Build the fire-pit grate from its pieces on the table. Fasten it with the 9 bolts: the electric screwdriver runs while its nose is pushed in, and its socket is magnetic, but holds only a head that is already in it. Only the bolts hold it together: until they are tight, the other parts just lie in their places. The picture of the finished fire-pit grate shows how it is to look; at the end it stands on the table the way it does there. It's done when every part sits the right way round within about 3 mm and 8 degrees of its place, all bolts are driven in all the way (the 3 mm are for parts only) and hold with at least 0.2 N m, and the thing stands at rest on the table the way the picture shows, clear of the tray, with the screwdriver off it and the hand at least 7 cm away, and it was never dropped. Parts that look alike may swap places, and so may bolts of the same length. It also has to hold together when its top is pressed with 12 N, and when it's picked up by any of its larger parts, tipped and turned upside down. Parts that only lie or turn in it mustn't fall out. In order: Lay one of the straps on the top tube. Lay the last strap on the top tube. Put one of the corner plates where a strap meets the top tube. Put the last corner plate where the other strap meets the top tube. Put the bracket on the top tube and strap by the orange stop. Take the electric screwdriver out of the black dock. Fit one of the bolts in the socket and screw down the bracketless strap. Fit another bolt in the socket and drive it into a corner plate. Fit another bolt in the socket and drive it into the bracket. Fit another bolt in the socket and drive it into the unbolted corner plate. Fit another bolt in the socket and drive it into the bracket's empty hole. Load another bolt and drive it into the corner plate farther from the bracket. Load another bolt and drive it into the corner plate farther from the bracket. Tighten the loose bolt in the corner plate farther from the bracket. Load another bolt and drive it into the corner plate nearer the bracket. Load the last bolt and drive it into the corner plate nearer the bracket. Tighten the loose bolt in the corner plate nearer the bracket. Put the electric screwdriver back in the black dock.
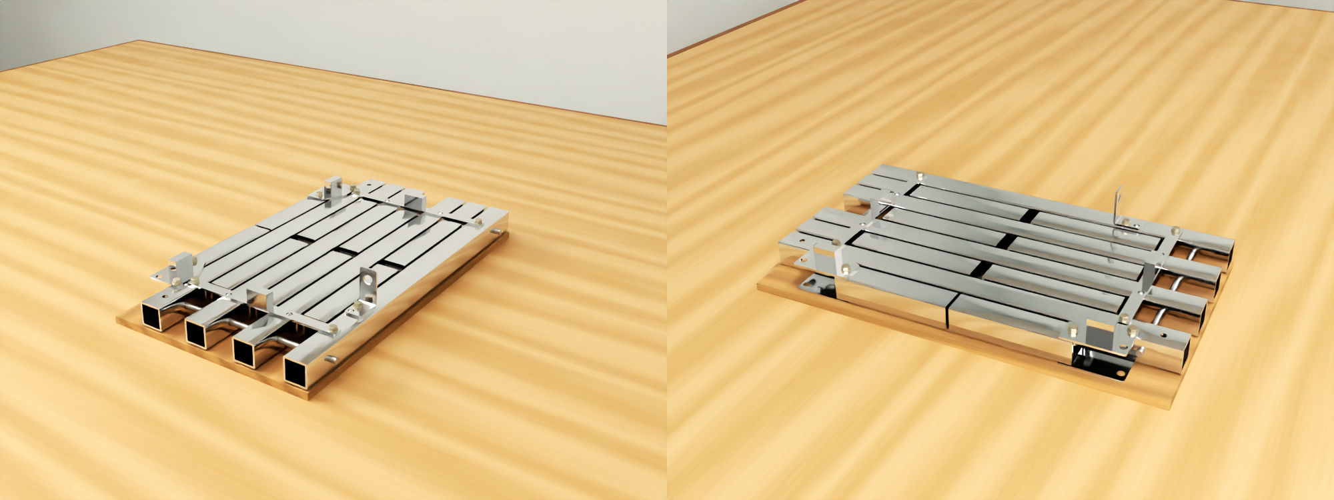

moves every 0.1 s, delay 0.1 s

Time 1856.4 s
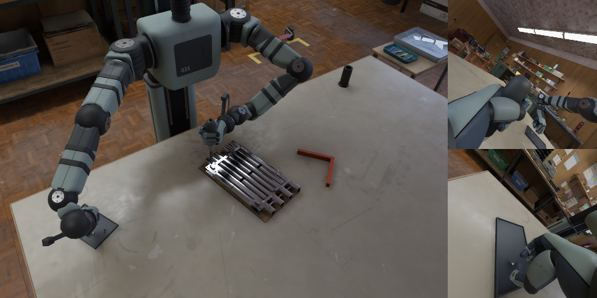C545 R408732390500600500477500597004t514527590i515552592m505536562r492534555e416662433 L483694452405490470469509595000t531445585i516472562m505473561r493476557e572675517

hold
hold
hold
Li502492482
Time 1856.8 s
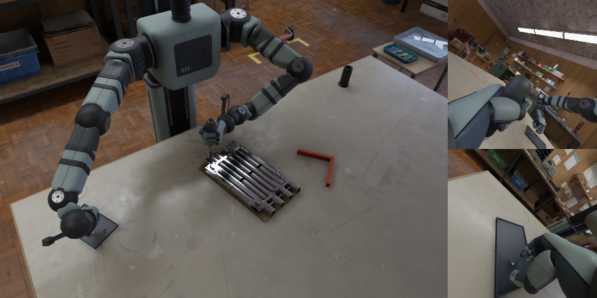C545 R408732390500600500477500597004t514527590i515552592m505536562r492534555e416662433 L483694452405490470469509595000t531445585i517472562m505473561r493476557e572675517

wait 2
Lr499488489
hold
Lm500490485
hold
Lr498488489
hold
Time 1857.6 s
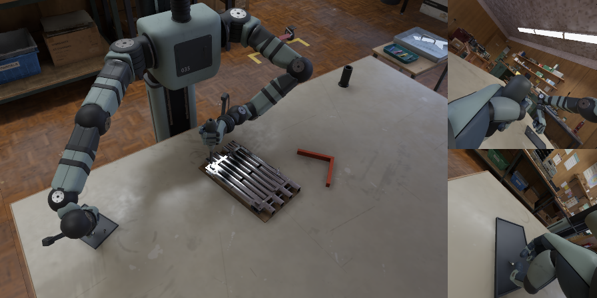C545 R408732390500600500477500597004t514527590i515552592m505536562r492534555e416662433 L483694452405490470469509595000t531445585i517472562m505473561r493476557e572675517

hold
Li501491483
hold
Lr499488489
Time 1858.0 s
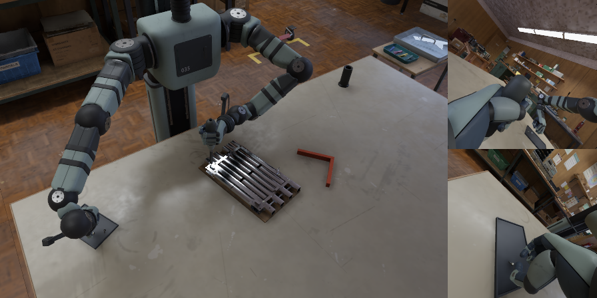C545 R408732390500600500477500597004t514527590i515552592m505536562r492534555e416662433 L483694452405490470469509595000t531445585i516472562m505473561r492476557e572675517

hold
hold
hold
hold
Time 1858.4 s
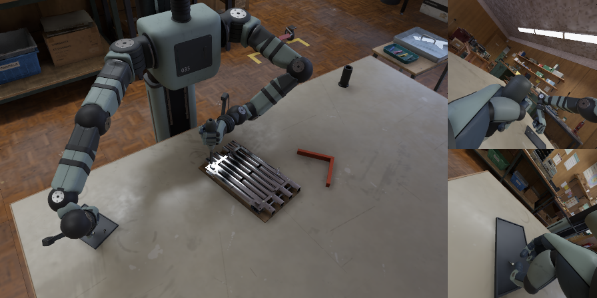C545 R408732390500600500477500597004t514527590i515552592m505536562r492534555e416662433 L483694452405490470469509595000t531445585i516472562m505473561r492476557e572675517

hold
hold
Li502492482
hold
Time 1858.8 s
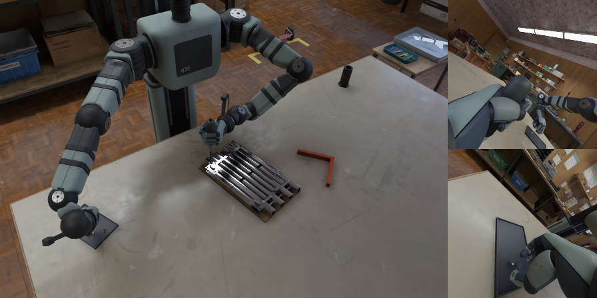C545 R408732390500600500477500597004t514527590i515552592m505536562r492534555e416662433 L483694452405490470469509595000t531445585i516472562m505473561r492476557e572675517

hold
hold
hold
hold
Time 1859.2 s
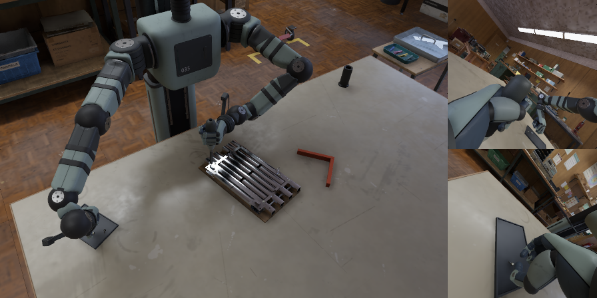C545 R408732390500600500477500597004t514527590i515552592m505536562r492534555e416662433 L483694452405490470469509595000t531445585i516472562m505473561r492476557e572675517

hold
hold
hold
hold
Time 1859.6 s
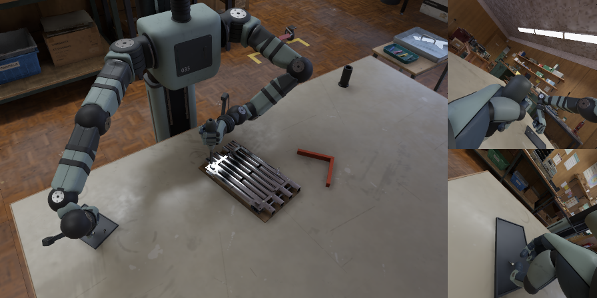C545 R408732390500600500477500597004t514527590i515552592m505536562r492534555e416662433 L483694452405490470469509595000t531445585i516472562m505473561r492476556e572675517

Lr500488489
hold
hold
hold
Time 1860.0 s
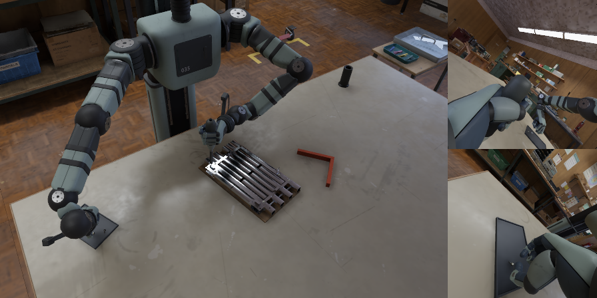C545 R408732390500600500477500597004t514527590i515552592m505536562r492534555e416662433 L483694452405490470469509595000t531445585i516472562m505473561r493476557e572675517

Lr499488489
hold
hold
hold
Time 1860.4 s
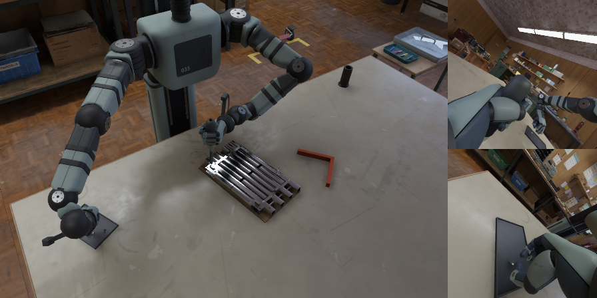C545 R408732390500600500477500597004t514527590i515552592m505536562r492534555e416662433 L483694452405490470469509595000t531445585i516472562m505473561r493476557e572675517

Lr498488489
Li503492483
hold
hold
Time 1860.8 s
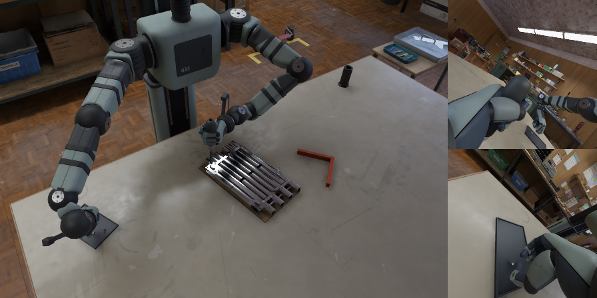C545 R408732390500600500477500597004t514527590i515552592m505536562r492534555e416662433 L483694452405490470469509595000t531445585i517472562m505473561r493476556e572675517

hold
Lt498494497
hold
hold
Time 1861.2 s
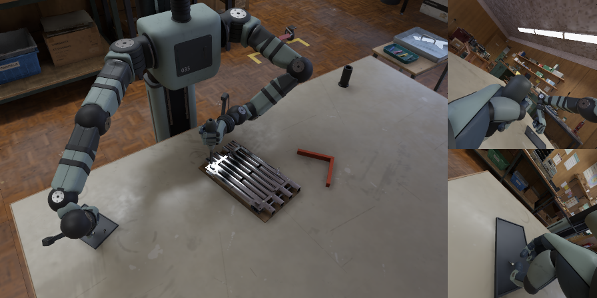C545 R408732390500600500477500597004t514527590i515552592m505536562r492534555e416662433 L483694452405490470469509595000t531445586i517472562m505473561r493476556e572675517

Li502491483
Lt498494496
hold
hold
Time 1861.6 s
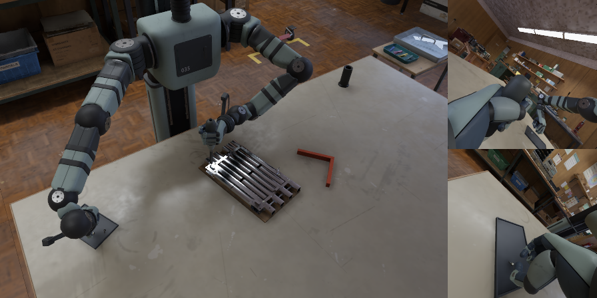C545 R408732390500600500477500597004t514527590i515552592m505536562r492534555e416662433 L483694452405490470469509595000t531445586i517472562m505473561r493476556e572675517

hold
hold
hold
Li501491482
hold
Lt497494496
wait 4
Lr499488489
hold
Lt497495497
hold
hold
Li502492482
hold
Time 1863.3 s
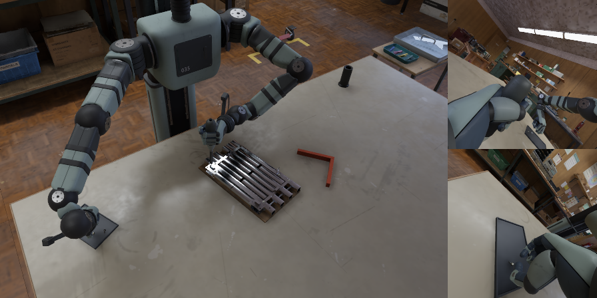C545 R408732390500600500477500597004t514527590i515552592m505536562r492534555e416662433 L483694452405490470469509595000t530445585i516472562m505473561r493476556e572675517

hold
hold
Lt498494497
hold
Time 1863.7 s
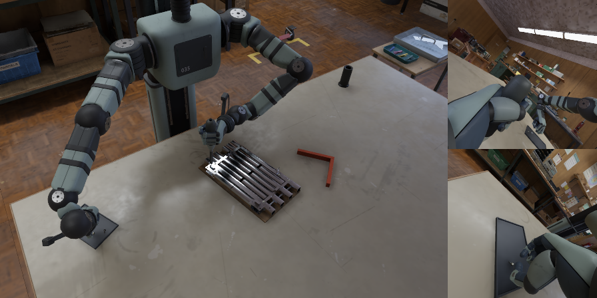C545 R408732390500600500477500597004t514527590i515552592m505536562r492534555e416662433 L483694452405490470469509595000t530445585i516472562m505473561r493476556e572675517

hold
hold
hold
Lr500488488
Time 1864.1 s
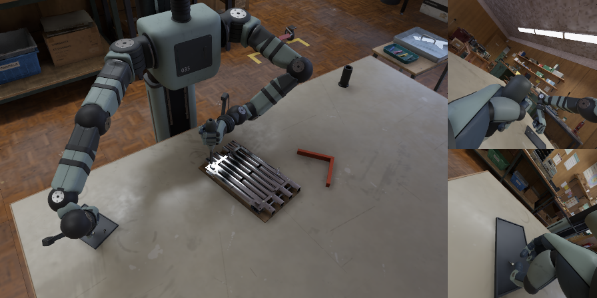C545 R408732390500600500477500597004t514527590i515552592m505536562r492534555e416662433 L483694452405490470469509595000t530445586i516472562m505473561r493476556e572675517

Li503492483
hold
hold
Lt498494496r499488489
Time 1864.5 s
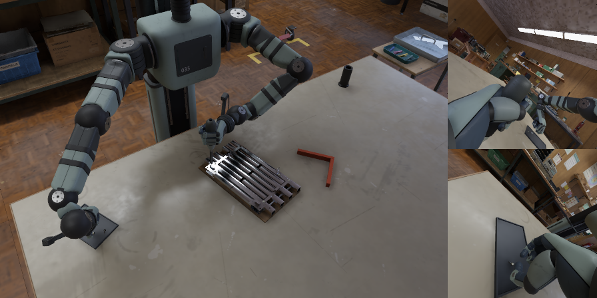C545 R408732390500600500477500597004t514527590i515552592m505536562r492534555e416662433 L483694452405490470469509595000t531445586i517472562m505473561r493476556e572675517

hold
hold
Lr498488489
Li502491483
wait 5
Li501491483
hold
hold
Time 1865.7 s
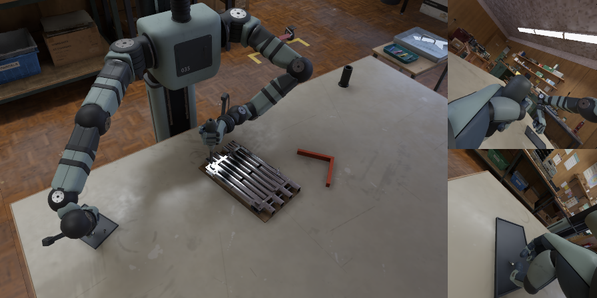C545 R408732390500600500477500597004t514527590i515552592m505536562r492534555e416662433 L483694452405490470469509595000t531445585i516472562m505473561r493476556e572675517

hold
hold
hold
hold
hold
hold
hold
hold
hold
hold
Li502492482
hold
Lt497494496
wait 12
Lt498494497r499488490
hold
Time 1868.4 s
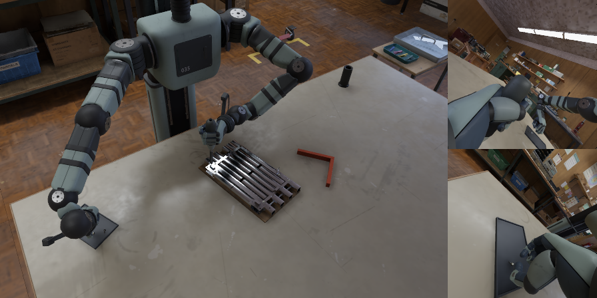C545 R408732390500600500477500597004t514527590i515552592m505536562r492534555e416662433 L483694452405490470469509595000t531445585i516472562m505473561r493476556e572675517

hold
hold
hold
hold
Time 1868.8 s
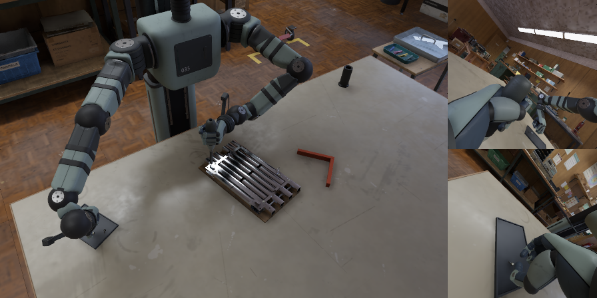C545 R408732390500600500477500597004t514527590i515552592m505536562r492534555e416662433 L483694452405490470469509595000t531445586i516472562m505473561r493476557e572675517

hold
Lr499488489
hold
hold
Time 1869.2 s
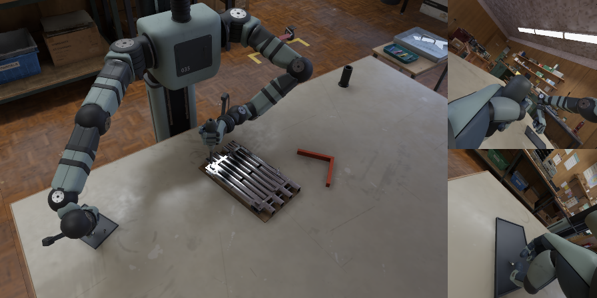C545 R408732390500600500477500597004t514527590i515552592m505536562r492534555e416662433 L483694452405490470469509595000t531445586i516472562m505473561r493476557e572675517

hold
hold
hold
hold
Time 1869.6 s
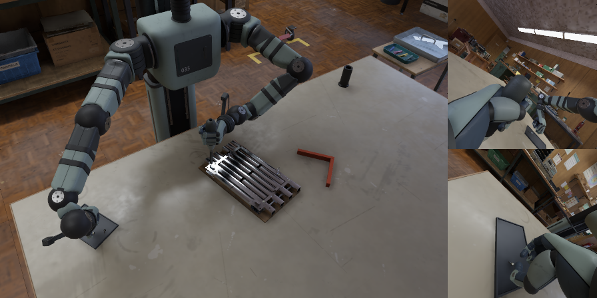C545 R408732390500600500477500597004t514527590i515552592m505536562r492534555e416662433 L483694452405490470469509595000t531445586i516472562m505473561r493476557e572675517

hold
hold
hold
hold
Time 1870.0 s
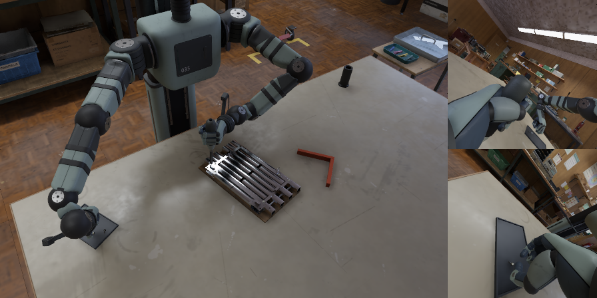C545 R408732390500600500477500597004t514527590i515552592m505536562r492534555e416662433 L483694452405490470469509595000t531445586i516472562m505473561r493476557e572675517

hold
hold
hold
hold
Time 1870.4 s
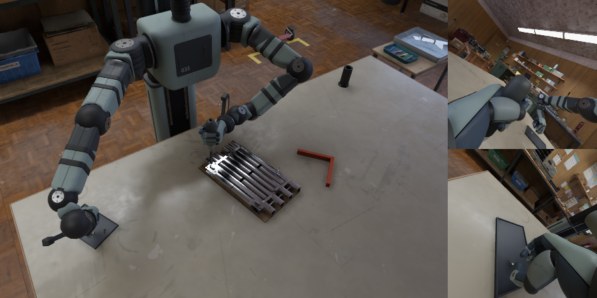C545 R408732390500600500477500597004t514527590i515552592m505536562r492534555e416662433 L483694452405490470469509595000t531445586i516472562m505473561r493476557e572675517

hold
Lt498493496
hold
hold
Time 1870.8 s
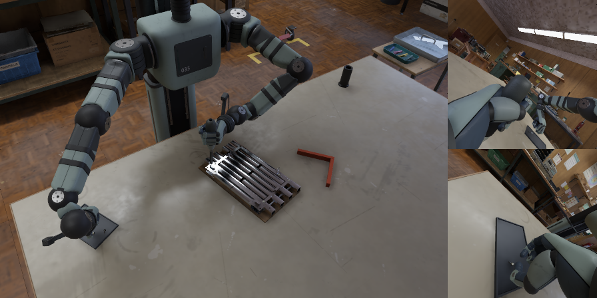C545 R408732390500600500477500597004t514527590i515552592m505536562r492534555e416662433 L483694452405490470469509595000t531445586i516472562m505473561r493476557e572675517

hold
Lt497493495
hold
hold
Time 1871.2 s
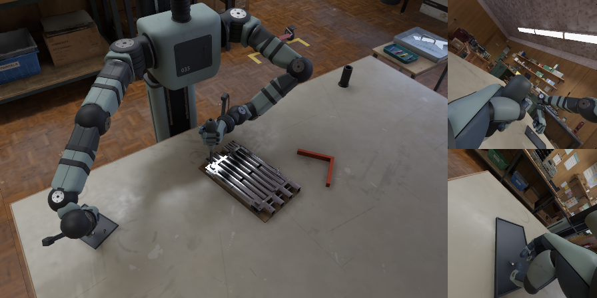C545 R408732390500600500477500597004t514527590i515552592m505536562r492534555e416662433 L483694452405490470469509595000t531445585i516472562m505473561r493476557e572675517

hold
hold
L500498502i502491483
hold
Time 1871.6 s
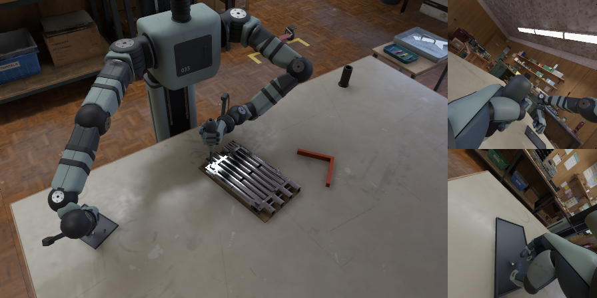C545 R408732390500600500477500597004t514527590i515552592m505536562r492534555e416662433 L483694452405490470469509595000t531445585i516472562m505473561r493476557e572675517

hold
hold
Lt498494497
hold
hold
hold
hold
hold
Lm499490486
hold
hold
Lm500490486
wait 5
Lm501490486
hold
hold
hold
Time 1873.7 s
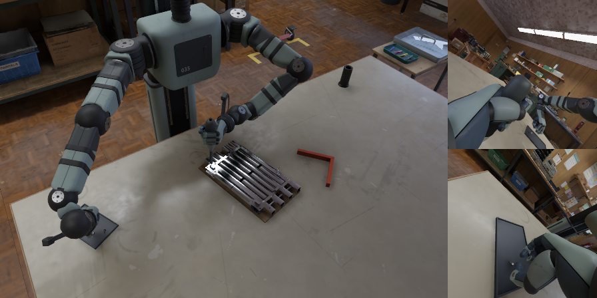C545 R408732390500600500477500597004t514527590i515552592m505536562r492534555e416662433 L483694452405490470469509595000t531445586i516472562m505473561r493476557e572675517

hold
Lt497494495r499488488
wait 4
Lt498495497
hold
Lt498495498
hold
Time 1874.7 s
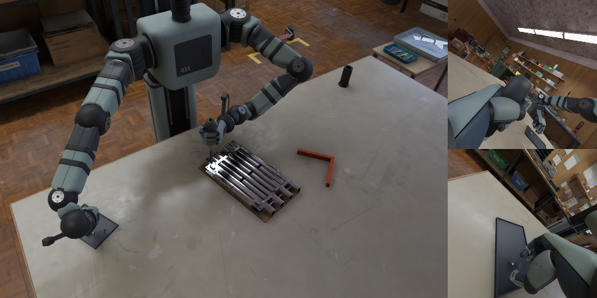C545 R408732390500600500477500597004t514527590i515552592m505536562r492534555e416662433 L483694452405490470469509595000t531445586i516472562m505473561r493476556e572675517

Lm500490485
hold
Lr498488489
hold
hold
Lr499488489
hold
Li503492482
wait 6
Li502491482
hold
Lm499490486
hold
hold
hold
Lm500490486
hold
hold
hold
Lm501490486
Li501491482
hold
hold
Lt497495497
hold
hold
L501499502
hold
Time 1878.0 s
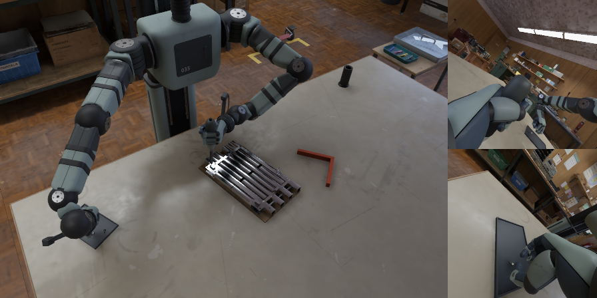C545 R408732390500600500477500597004t514527590i515552592m505536562r492534555e416662433 L484694452405490470469509595000t530445586i516472562m505473561r493476556e572675517

Li502491483r500488490
hold
hold
Lr499488489
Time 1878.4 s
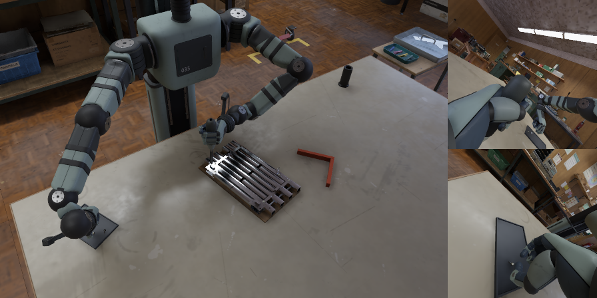C545 R408732390500600500477500597004t514527590i515552592m505536562r492534555e416662433 L484694453405490470469509595000t530445586i516472562m505473561r493476557e572675517

hold
hold
hold
Lm500490485
hold
Lr498488489
Li503492482
Lt498494497
hold
hold
hold
Lt498494496
hold
hold
hold
Li502491482
hold
Lr499488489
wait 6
Lt497494496i501491483
hold
hold
Lt498494496
hold
hold
Lm499490485
hold
hold
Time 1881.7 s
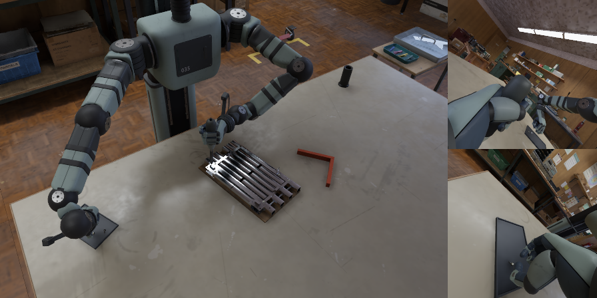C545 R408732390500600500477500597004t514527590i515552592m505536562r492534555e416662433 L484694453405490470469509595000t531445585i516472562m504473561r493476557e572675517

Li502492482
Lm500490485
hold
hold
Lm501490485
hold
hold
Lr499488488
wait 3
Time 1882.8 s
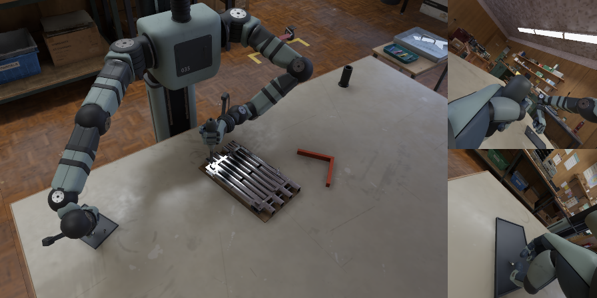C545 R408732390500600500477500597004t514527590i515552592m505536562r492534555e416662433 L484694453405490470469509595000t531445585i516472562m505473561r493476556e572675517

Lr499488489
hold
hold
hold
Lt497493497
hold
hold
hold
hold
Li502492483
hold
hold
hold
Lt498493495
hold
hold
hold
hold
hold
Lm500490486
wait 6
Lt497494496
L500501501
L500503501
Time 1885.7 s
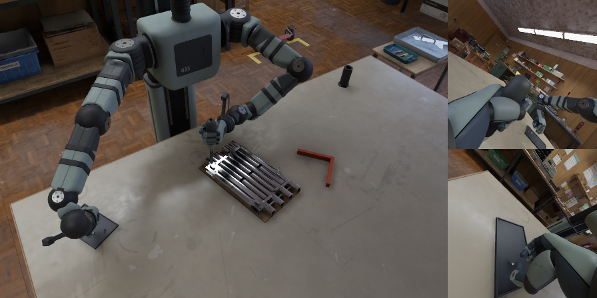C545 R408732390500600500477500597004t514527590i515552592m505536562r492534555e416662433 L484694453405490470469509595000t531445585i516472562m505473561r493476556e572675517

L500505502r499488490
L501506502
hold
hold
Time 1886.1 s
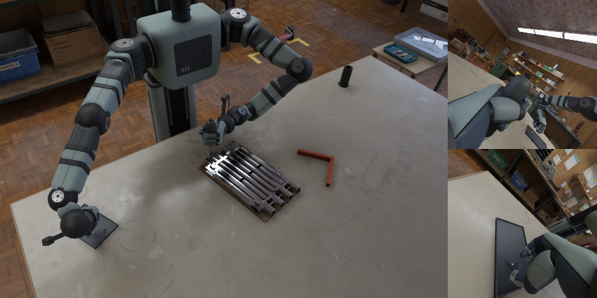C545 R408731390500600500477500597004t514527590i515552592m505536562r492534555e416662433 L484695453405490470469509595000t531445585i516472562m505473561r493476557e572675517

L500504501
hold
hold
Lm499490485
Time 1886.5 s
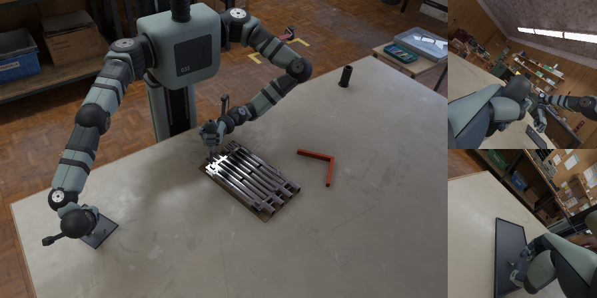C545 R408731390500600500477500597004t514527590i515552592m505536562r492534555e416662433 L483695453405490470469509595000t531445585i516472562m505473561r493476557e571675517

L501504501t498495497r498488489
hold
hold
hold
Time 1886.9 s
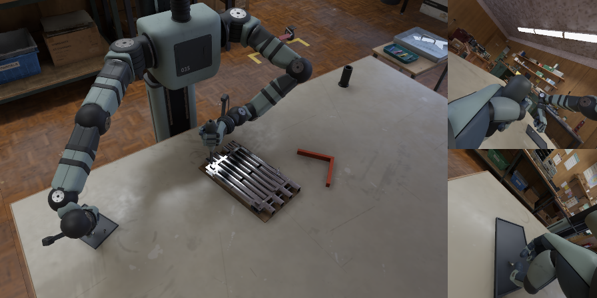C545 R408731390500600500477500597004t514527590i515552592m505536562r492534555e416662433 L483696453405490470469509595000t531445585i516472562m504473561r492476557e571676517

Li502492482m500490485
L501504501
hold
Lr499488489
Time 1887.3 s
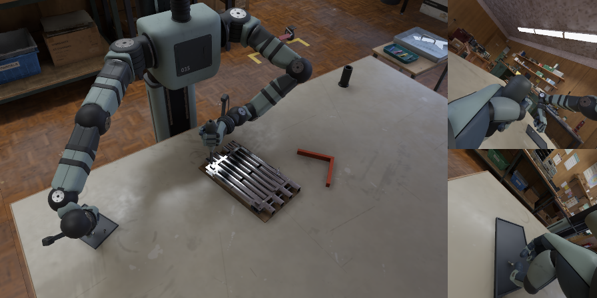C545 R408731390500600500477500597004t514527590i515552592m505536562r492534555e416662433 L483696453405490470469509595000t531445585i516472562m504473561r492476557e571676517

L501504501
Lm501490485
hold
L501504501
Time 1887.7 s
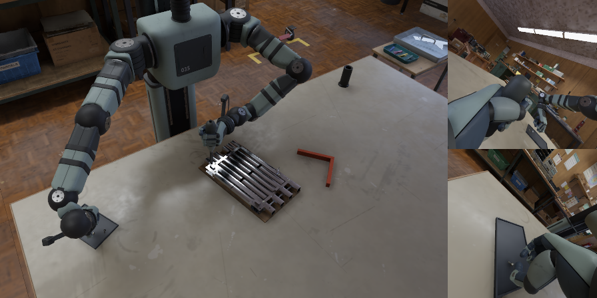C545 R408731390500600500477500597004t514527590i515552592m505536562r492534555e416662433 L483696453405490470469509595000t531445585i516472562m505473561r493476557e571676517

hold
L501504501
hold
hold
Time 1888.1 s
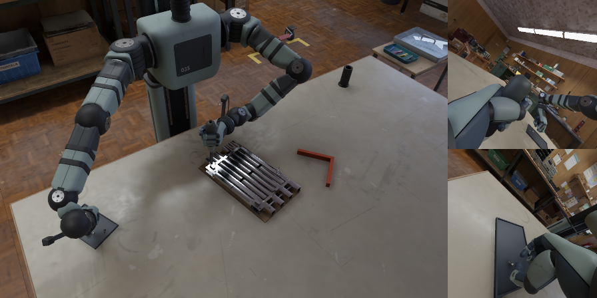C545 R408731390500600500477500597004t514527590i515552592m505536562r492534555e416662433 L483696453405490470469509595000t531445585i516472562m505473561r493476557e571676517

hold
L501504502m500491485
hold
hold
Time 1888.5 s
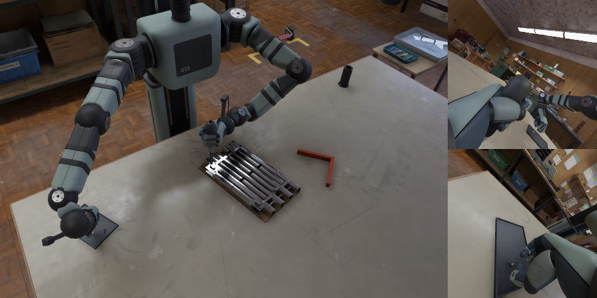C545 R408731390500600500477500597004t514527590i515552592m505536562r492534555e416662433 L483696453405490470469509595000t531445585i516472562m505473561r493476557e571676517

L501504501
hold
Lm499490485
hold
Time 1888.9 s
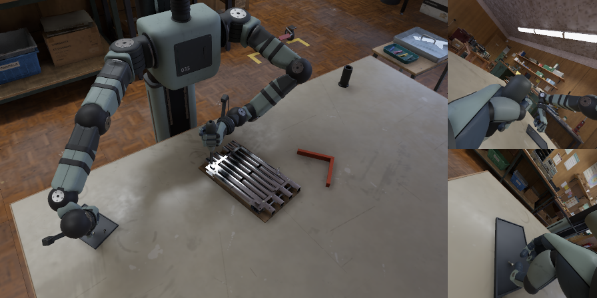C545 R408731390500600500477500597004t514527590i515552592m505536562r492534555e416662433 L483696453405490470469509595000t531445585i516472562m505473561r493476557e571676517

hold
hold
Lr499488488
Le489488484
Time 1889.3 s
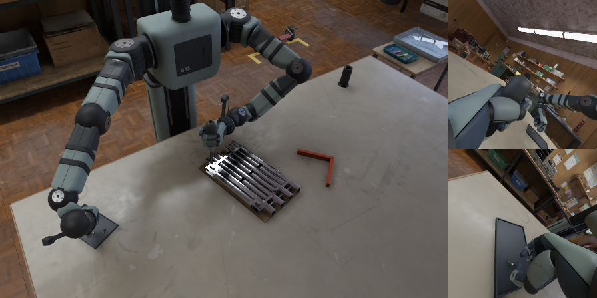C545 R408731390500600500477500597004t514527590i515552592m505536562r492534555e416662433 L483696453405490470469509595000t531445585i516472562m504473561r493476557e571676517

Le489488484
Lm500490485e489488484
Le489488484
L501503501e490487484
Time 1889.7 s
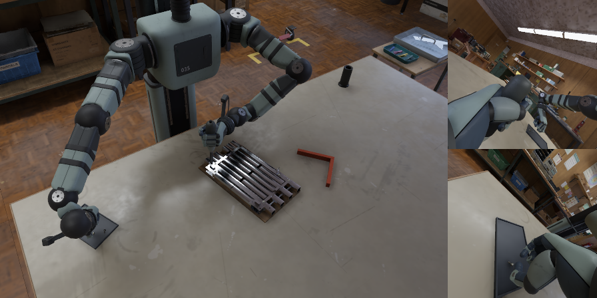C545 R408731390500600500477500597004t514527590i515552592m505536562r492534555e416662433 L483696453405490470469509595000t531445585i516472562m504473561r493476556e571676517

L501501501
L501500501
L501500502
L501500502
